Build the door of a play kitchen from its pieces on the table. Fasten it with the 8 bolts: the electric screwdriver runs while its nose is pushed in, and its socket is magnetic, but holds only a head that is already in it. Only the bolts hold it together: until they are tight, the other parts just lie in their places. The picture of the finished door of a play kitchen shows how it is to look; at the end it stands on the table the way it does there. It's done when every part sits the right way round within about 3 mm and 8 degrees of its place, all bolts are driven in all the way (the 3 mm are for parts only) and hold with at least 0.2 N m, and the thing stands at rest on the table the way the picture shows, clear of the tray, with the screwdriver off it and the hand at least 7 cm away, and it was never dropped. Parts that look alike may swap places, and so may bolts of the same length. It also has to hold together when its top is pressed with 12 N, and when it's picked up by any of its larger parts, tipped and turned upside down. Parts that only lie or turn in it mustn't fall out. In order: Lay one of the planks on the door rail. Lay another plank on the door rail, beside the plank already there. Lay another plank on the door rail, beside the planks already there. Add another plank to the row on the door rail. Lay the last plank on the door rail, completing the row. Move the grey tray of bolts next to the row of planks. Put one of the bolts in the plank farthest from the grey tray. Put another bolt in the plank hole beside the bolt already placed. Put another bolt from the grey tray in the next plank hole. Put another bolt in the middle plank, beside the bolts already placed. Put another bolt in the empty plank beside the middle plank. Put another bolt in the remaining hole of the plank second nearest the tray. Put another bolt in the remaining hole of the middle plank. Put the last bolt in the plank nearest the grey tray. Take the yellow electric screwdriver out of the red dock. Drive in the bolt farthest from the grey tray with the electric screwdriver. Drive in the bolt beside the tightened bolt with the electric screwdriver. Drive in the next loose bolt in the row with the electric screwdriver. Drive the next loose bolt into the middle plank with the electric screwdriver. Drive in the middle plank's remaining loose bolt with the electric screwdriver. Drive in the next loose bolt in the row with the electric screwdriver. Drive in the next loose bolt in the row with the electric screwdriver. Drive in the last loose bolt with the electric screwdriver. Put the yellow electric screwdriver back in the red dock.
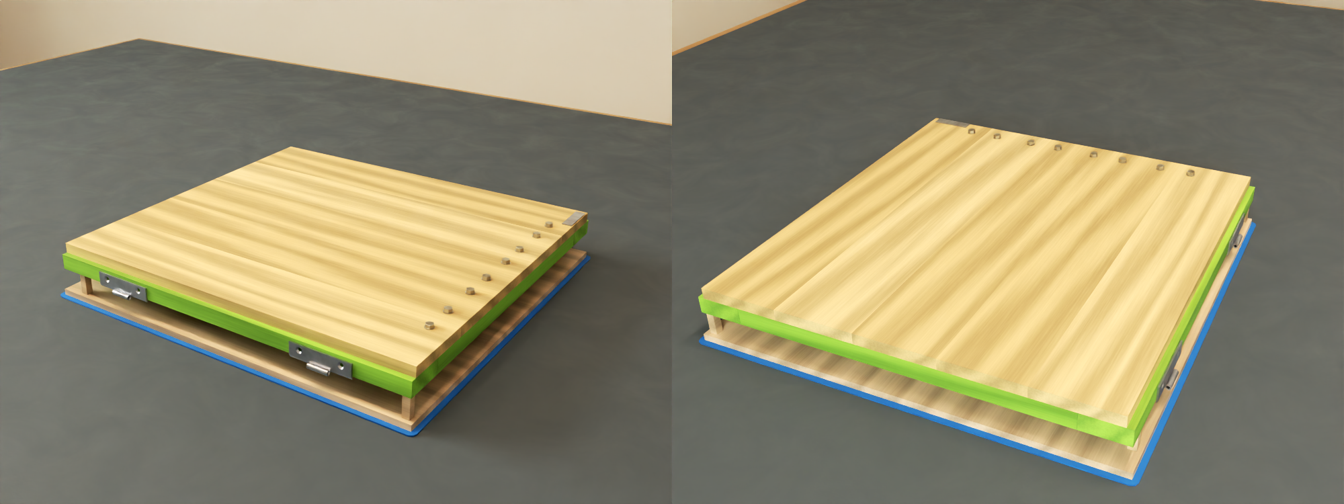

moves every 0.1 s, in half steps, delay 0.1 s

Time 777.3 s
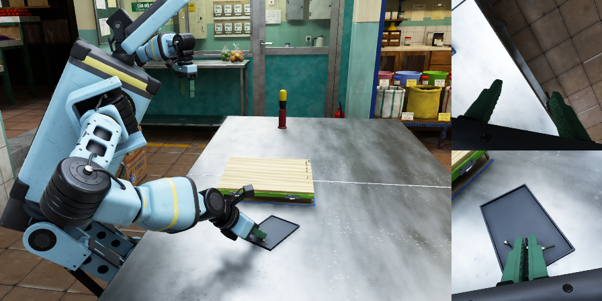C519 R522634466565564540552500415006e433567399 L458573639500600500442500581066e396535681

hold
R500498500
R500494500
R501484502501502502500
R505474506504504505500
R513464518511510512500
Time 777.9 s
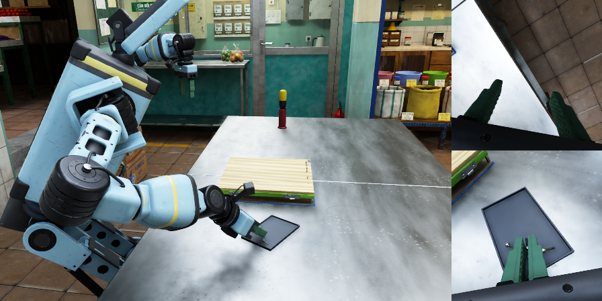C519 R522632467565564540551501414006e433566399 L458573639500600500442500581066e396535681

R520456530520516520500
R529454541527524530500
R536454551533530537500e573478510
R539458555536534541500 Le500500500
